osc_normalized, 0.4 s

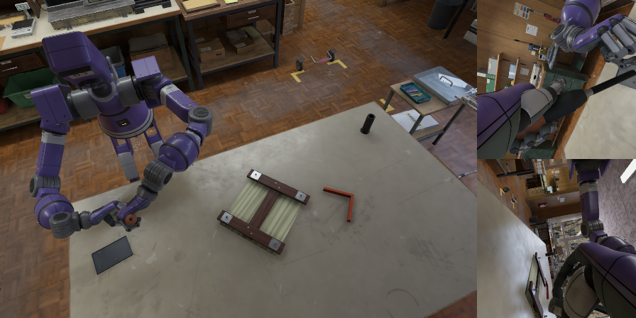R 533 -50 166, 42 66 -62, -59 72 36, 0, tips 18 40 106, 20 53 108, 6 44 64, -10 42 57. L 669 -18 281, 61 -19 -77, 10 98 -16, 0, tips 65 -96 79, 21 -29 72, 5 -26 64, -11 -25 58. Base. Camera 1136 202 1119, -58 19 -79, 37 93 -5

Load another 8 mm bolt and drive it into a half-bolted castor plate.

[-0.016, 0.026, 0.001, 0.048, -0.084, 0.115, 1.00, 0.000, 0.000, 0.000, 0.000, 0.000, 0.000, 0.000, 0.000, 0.000, 0.000, 0.000, 0.000, -0.023, -0.009, -0.016, 0.000, 0.000, 0.000, 1.00, 0.000, 0.000, 0.000, 0.000, 0.000, 0.000, 0.000, 0.000, 0.000, 0.000, 0.000, 0.000, 0.000, 0.000, 0.000]
